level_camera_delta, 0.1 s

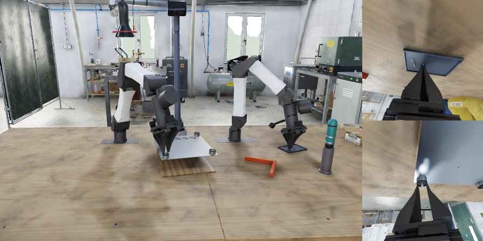R -59 391 984, 25 90 -37, 82 1 57, 19. L 527 485 1270, 13 92 -36, 94 0 34, 1. Camera 502, 0 27 96, 100 0 0

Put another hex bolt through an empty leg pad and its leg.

R500500500500500500501 L500500500500500500499
